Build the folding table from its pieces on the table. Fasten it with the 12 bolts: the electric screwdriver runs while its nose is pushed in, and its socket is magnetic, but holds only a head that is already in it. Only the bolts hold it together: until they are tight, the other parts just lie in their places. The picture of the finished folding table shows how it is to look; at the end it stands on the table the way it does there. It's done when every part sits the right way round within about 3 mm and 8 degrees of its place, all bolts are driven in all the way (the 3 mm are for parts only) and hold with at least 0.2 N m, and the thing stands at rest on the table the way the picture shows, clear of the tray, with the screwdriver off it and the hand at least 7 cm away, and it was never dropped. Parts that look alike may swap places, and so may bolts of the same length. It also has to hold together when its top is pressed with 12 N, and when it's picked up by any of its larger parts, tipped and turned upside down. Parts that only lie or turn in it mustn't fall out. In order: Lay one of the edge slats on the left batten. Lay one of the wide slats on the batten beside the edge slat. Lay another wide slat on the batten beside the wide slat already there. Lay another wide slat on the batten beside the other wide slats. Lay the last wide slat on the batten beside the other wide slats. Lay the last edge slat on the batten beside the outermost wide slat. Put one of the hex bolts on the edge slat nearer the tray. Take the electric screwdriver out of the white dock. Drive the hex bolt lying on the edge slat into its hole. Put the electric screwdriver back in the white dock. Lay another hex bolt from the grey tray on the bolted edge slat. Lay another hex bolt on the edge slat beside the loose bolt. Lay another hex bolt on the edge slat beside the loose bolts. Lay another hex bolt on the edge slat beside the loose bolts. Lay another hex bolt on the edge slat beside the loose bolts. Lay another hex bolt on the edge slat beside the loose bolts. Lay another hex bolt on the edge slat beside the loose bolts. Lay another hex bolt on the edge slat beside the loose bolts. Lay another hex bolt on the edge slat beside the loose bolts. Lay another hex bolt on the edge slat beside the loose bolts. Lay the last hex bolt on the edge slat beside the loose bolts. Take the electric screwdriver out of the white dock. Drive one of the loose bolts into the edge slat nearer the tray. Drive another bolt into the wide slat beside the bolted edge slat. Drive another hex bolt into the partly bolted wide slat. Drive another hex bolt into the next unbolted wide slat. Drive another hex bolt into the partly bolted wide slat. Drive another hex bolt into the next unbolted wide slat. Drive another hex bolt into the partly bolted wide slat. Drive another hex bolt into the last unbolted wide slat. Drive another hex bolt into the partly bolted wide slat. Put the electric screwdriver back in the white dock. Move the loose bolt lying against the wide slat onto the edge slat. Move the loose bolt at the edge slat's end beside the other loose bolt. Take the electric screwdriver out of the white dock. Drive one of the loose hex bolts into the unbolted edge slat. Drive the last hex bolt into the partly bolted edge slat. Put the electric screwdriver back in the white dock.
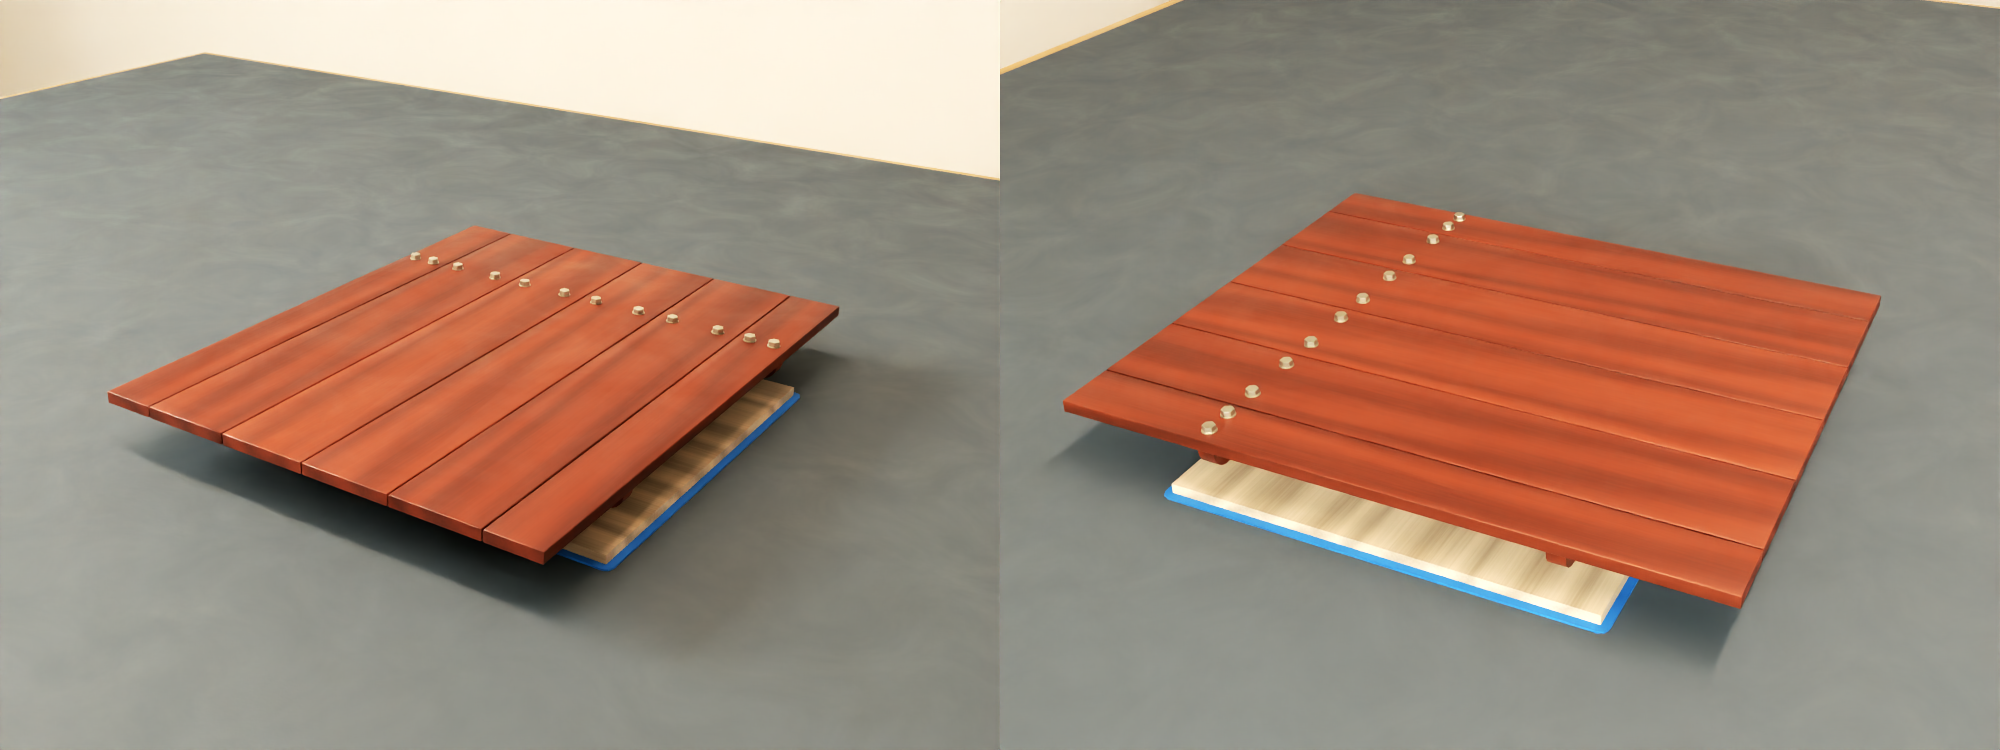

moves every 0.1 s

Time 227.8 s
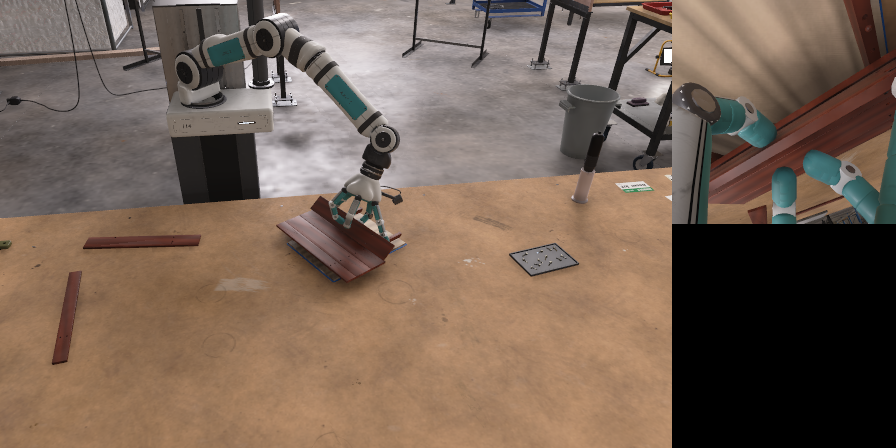C534 R506704543462587469432451446028t500478633i611464631m513518633r487518632l389464630e458597611

Ri502499498l499500499
Rt500497500m501502500r498502500l499500499
R499498500t500496500m502503500r497503500
hold
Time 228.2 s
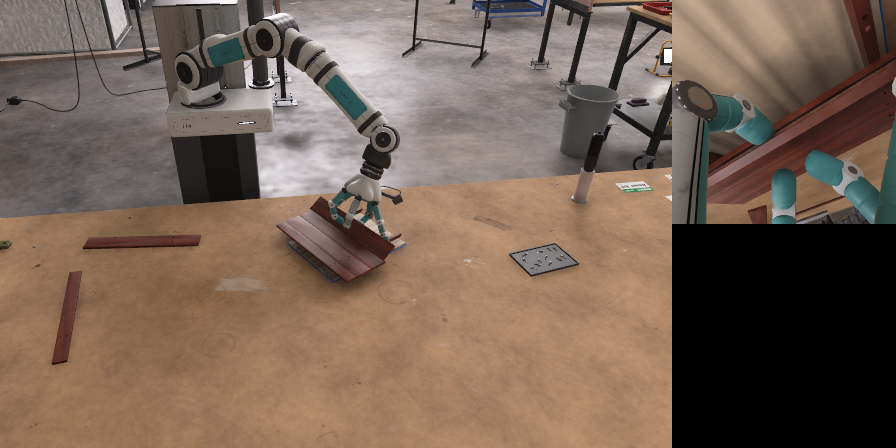C534 R506704543462587469432451446033t500475633i612463630m514520633r486519632l388463629e458597611

hold
R498499501t500499500m501502500r499502501
Rt500496500m503504500r497504501
Rt500496500
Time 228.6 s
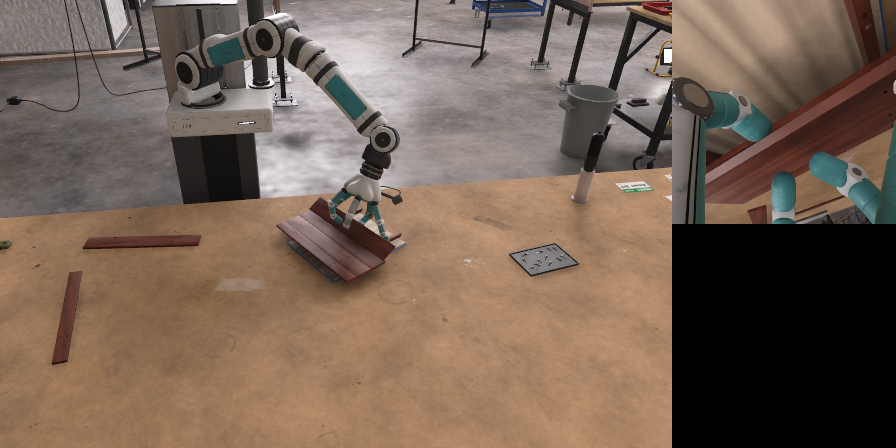C534 R506704543462587469432451446039t500472633i613463629m516522633r484522633l387463629e458596611

Rr498503500
hold
hold
R499500501
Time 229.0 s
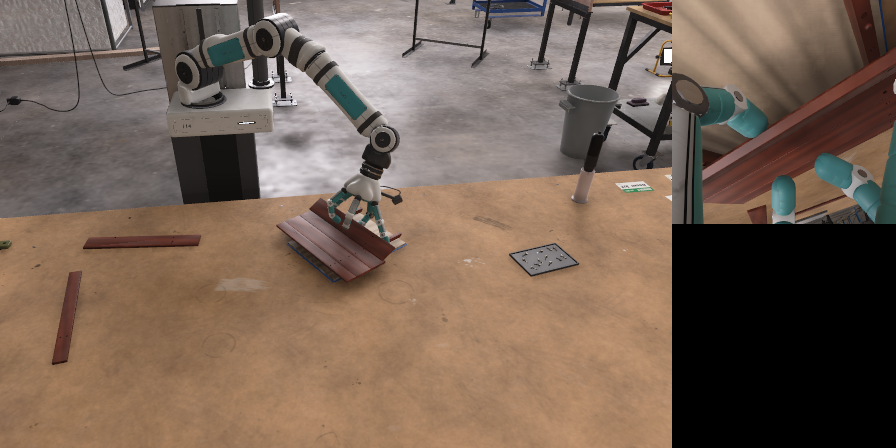C534 R506704543462587469432451446046t500469633i613463629m518525633r482525633l387463629e458596611

R500503502
R502506503t500497502m502503502r498503502
R501506503t500493507m504506507r496506507
R500504502t500492509m505506509r495507509
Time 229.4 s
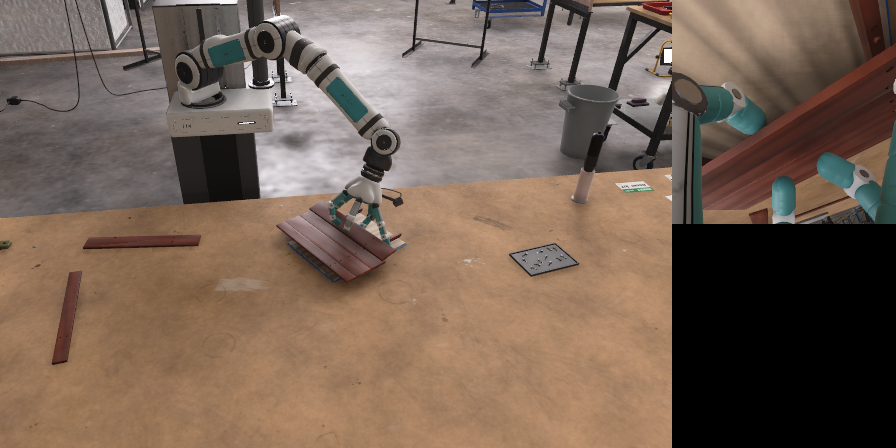C534 R507707543462587469432451446052t500466636i613463629m520528636r480528636l387463629e459598611

Rt500493508m505506509r496506509
R501498502t500497504
R505497505
R508498508
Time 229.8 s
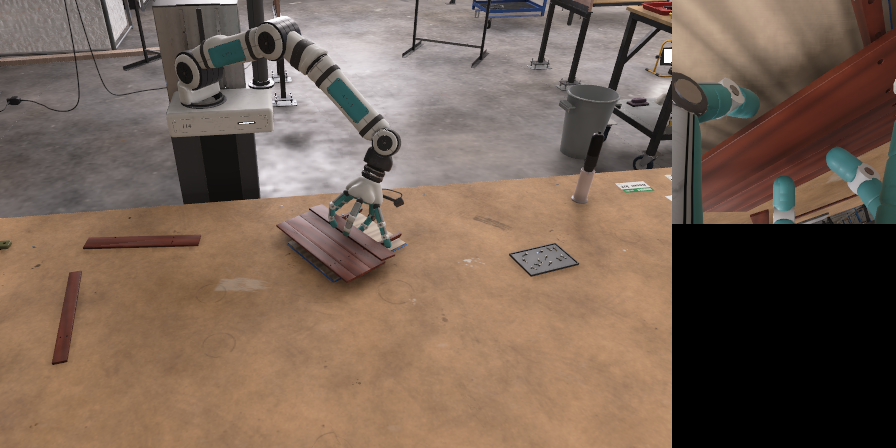C534 R508707544462587469432451446067t500460644i613463629m525534644r476534645l387463629e459599611

R510498509
R509494508t500498501
R505489506
R502484504
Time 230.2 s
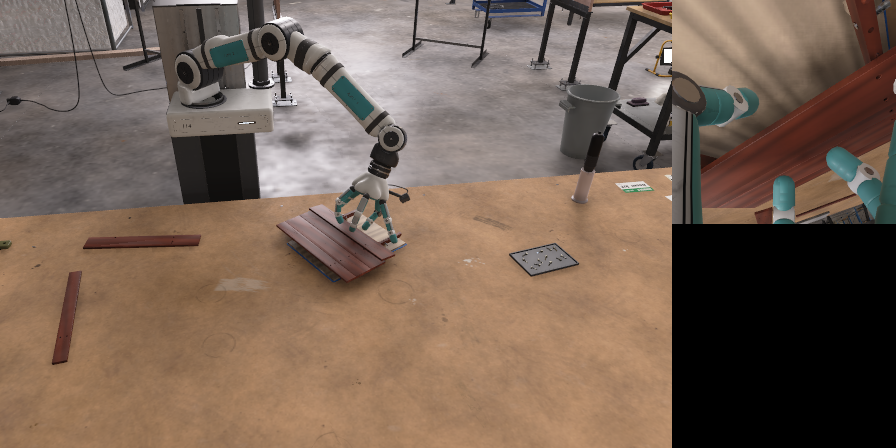C534 R512705547462587469432451446068t500458644i613463629m525534645r476534645l387463629e460599613

R501481502
R501482502501500499500
R502484502504500496500
R503486502507500492500
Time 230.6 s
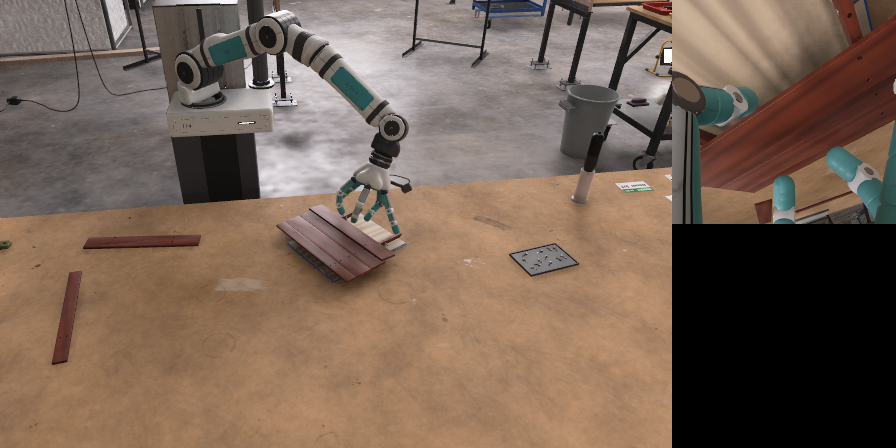C534 R513698548464589471431454444068t500458645i613463629m525534645r476534645l387463629e459595614

R504487503509501488500
R505486503510501487500
R506485503511500486500
R506486503512500486500
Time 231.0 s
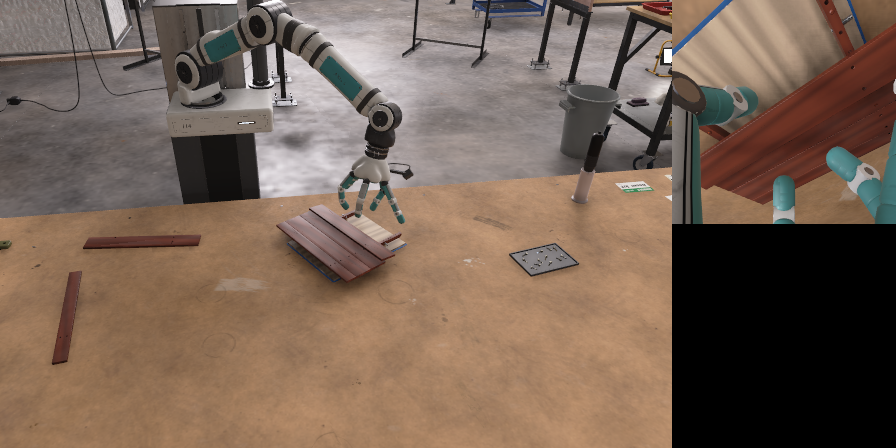C534 R516693549481597485424475440068t500458645i613463629m525534645r476534645l387463629e453588612

R506486503511500486500
R505488503510500487500
R504490503507500490500
R502493502505500494500
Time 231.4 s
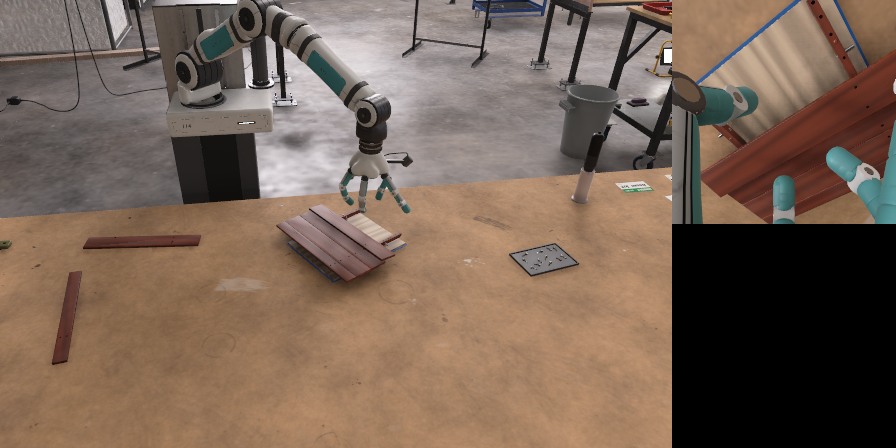C534 R519688550498600498422497438068t500458645i613463629m525534645r476534645l387463629e448583610

R500496501
hold
hold
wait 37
R498500501
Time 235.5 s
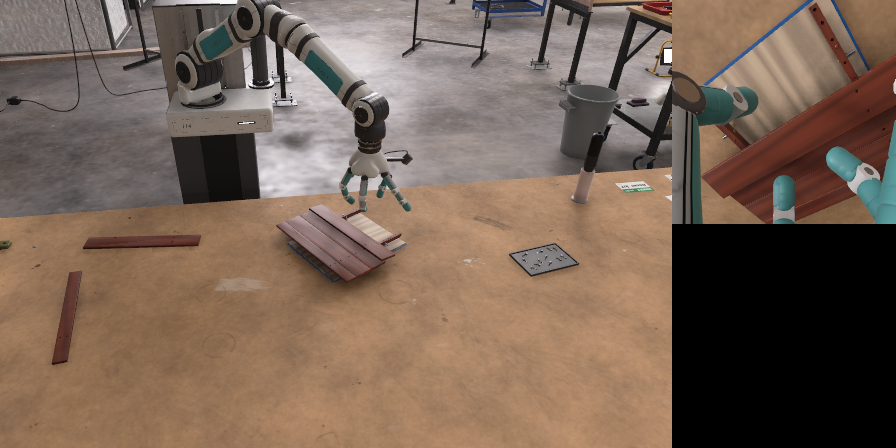C534 R519688550500600500422500438068t500458645i613463629m525534645r476534645l387463629e447583610

R493506498
R487513493
R480523488
R475529486
